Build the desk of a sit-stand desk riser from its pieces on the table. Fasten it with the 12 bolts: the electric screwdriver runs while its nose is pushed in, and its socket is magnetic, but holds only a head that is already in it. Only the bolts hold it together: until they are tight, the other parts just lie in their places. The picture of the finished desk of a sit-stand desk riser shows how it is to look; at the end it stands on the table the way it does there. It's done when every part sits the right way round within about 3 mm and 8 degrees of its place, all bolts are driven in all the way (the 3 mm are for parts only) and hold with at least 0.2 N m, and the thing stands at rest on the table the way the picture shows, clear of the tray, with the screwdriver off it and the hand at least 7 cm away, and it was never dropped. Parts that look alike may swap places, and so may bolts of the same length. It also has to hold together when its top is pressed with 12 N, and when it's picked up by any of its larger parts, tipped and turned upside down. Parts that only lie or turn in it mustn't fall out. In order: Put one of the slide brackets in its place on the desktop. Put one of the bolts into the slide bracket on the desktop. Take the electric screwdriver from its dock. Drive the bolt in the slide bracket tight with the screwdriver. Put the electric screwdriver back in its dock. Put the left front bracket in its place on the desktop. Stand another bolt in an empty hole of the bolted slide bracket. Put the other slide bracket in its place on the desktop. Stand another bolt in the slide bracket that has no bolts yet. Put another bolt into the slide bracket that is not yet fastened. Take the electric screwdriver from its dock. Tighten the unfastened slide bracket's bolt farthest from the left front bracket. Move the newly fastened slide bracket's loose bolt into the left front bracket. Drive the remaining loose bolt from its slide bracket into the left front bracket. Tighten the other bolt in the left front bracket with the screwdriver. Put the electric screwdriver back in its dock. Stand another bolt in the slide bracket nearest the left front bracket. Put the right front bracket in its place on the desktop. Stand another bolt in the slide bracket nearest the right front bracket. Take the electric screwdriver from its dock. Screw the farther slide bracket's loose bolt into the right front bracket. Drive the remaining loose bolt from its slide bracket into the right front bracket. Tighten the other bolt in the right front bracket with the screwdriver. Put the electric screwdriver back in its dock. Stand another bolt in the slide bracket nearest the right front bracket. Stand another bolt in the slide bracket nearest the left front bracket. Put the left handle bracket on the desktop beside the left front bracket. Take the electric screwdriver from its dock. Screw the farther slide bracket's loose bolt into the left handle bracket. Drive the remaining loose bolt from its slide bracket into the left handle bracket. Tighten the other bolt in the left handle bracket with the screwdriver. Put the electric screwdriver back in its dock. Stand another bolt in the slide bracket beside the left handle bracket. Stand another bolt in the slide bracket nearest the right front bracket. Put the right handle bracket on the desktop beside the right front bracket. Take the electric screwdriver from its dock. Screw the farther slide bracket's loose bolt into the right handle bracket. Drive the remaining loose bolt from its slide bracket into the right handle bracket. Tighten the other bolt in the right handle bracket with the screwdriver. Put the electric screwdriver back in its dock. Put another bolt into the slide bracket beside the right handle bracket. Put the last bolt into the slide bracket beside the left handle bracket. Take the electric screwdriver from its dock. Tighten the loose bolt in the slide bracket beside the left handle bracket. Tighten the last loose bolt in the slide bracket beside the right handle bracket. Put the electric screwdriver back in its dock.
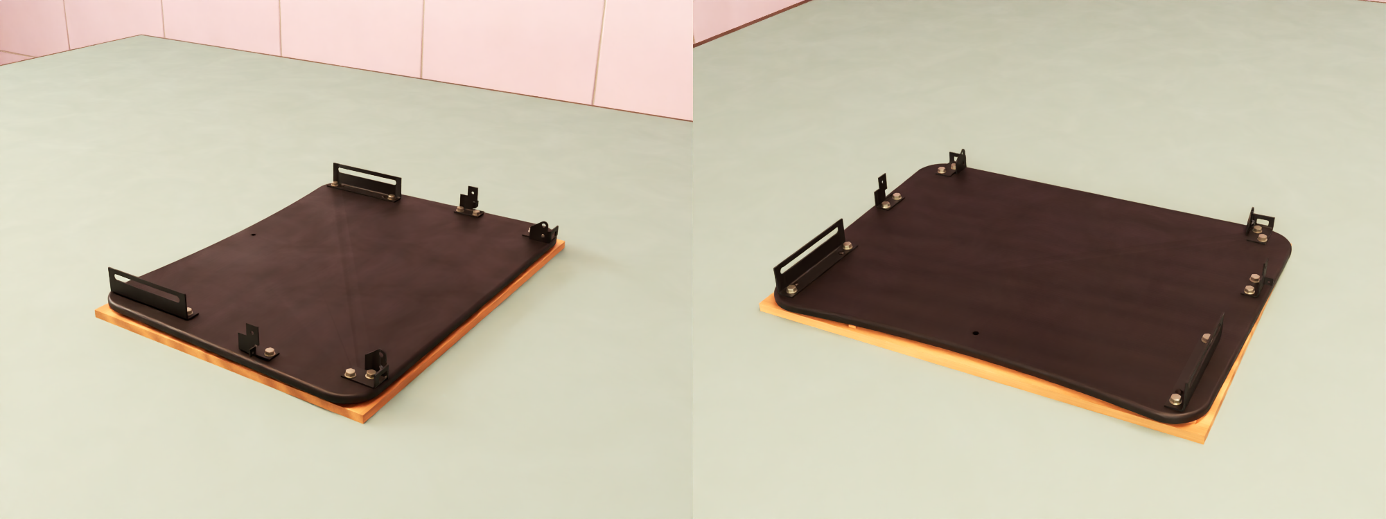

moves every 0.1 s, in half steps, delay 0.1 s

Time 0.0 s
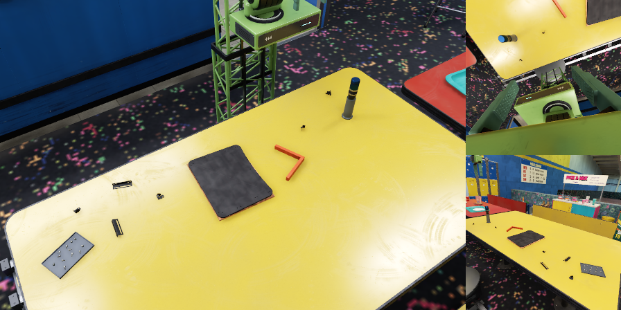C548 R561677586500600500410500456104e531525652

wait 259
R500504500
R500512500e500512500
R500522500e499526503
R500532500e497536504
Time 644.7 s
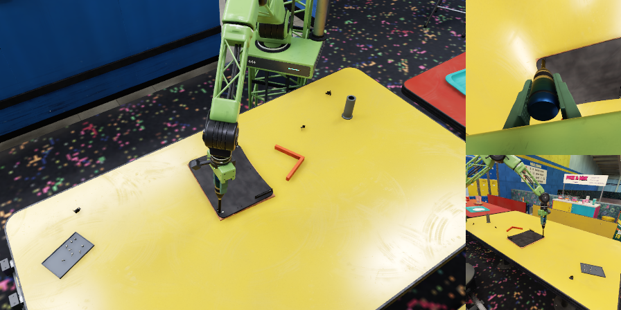C548 R481771454492600495453500588035e507636544

R512502507497498504500
R512504507497498504500
R512504507497500504500
R514504507497500504500
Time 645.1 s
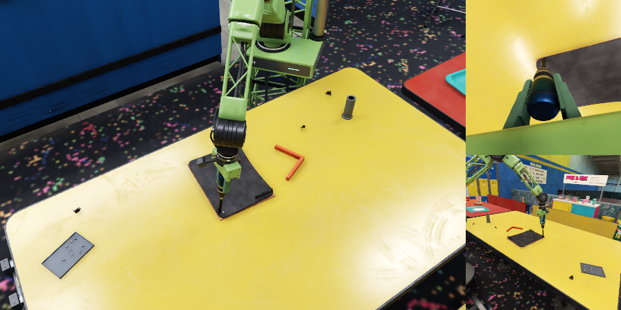C548 R483771455486599492452500588035e510634545

R514506507497500504500
R514506507497500504500
R514506507497500504500
R514506507497500504500
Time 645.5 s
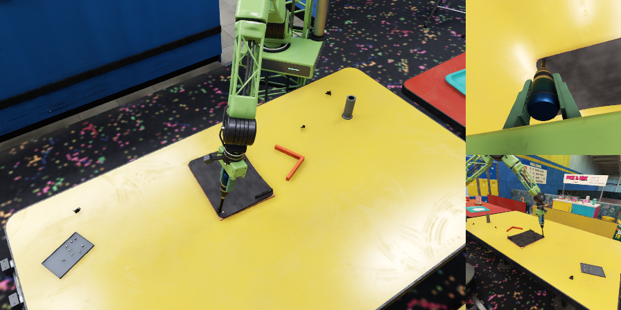C548 R485772456478597489453500588035e514632546

R512506506496500502500
R512506506497500504500
R510504506498500501500
R512506506498500501500
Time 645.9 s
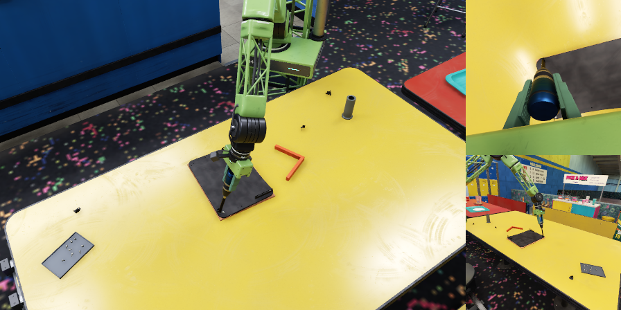C548 R487772457472595485453500588035e518631546

R510506506498500501500
R509506505498500501500
R504504505500500500500
R504504503499500498500
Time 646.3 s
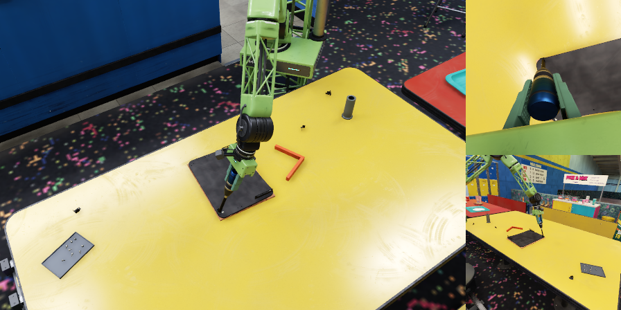C548 R489773458466592482453500588035e521630547

R504504503500500500500
R503502501500500500500
hold
hold
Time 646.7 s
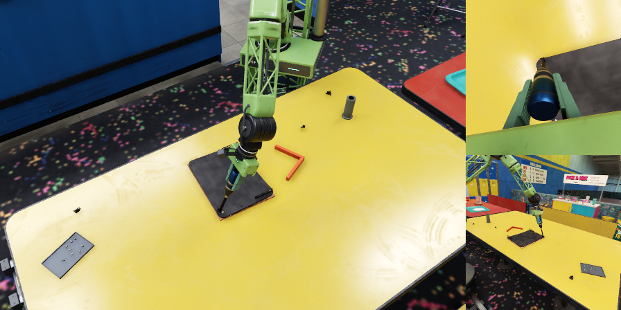C548 R489773458464591481453500588035e522630547

R500502500500500500500
hold
R501498502
R503494501
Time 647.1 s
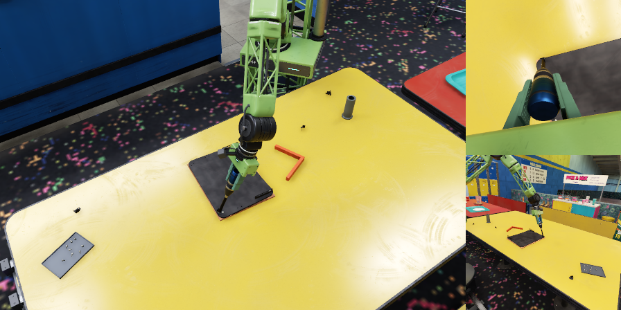C548 R489773458464591481453500588035e522630547

R504492500
R503490496
R504490494
R504490494
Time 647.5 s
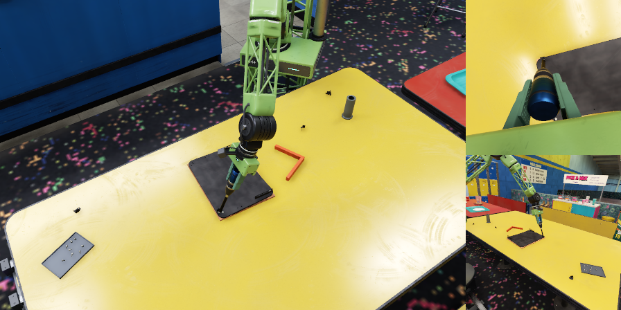C548 R490772458465592481453501588035e522629547

hold
R501496497
hold
hold
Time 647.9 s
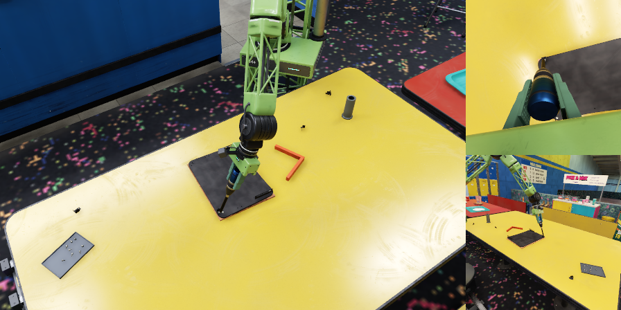C548 R490771457465592481453501588035e522629547

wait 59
R501494502
R504482503
R506466504
R506448504
